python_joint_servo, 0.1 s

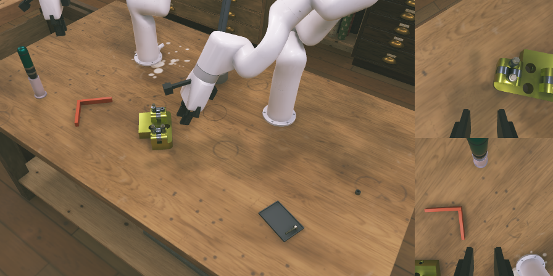R joints 20 -29 -25 131 -13 76 49, 399 -400 289, -1 0 -100, -75 -66 1, 23. L joints 55 -29 -35 161 -25 21 6, 406 153 170, 34 -26 -90, -60 -80 0, 30. Camera 1063 694 947, -57 -39 -72, -57 82 1
right.servo_j([0.344, -0.505, -0.444, 2.290, -0.219, 1.322, 0.850])
right.gripper.move(0.023)
left.servo_j([0.961, -0.507, -0.602, 2.802, -0.441, 0.363, 0.096])
left.gripper.move(0.030)

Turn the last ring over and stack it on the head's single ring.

left.servo_j([0.878, -0.561, -0.659, 2.780, -0.452, 0.435, 0.027])
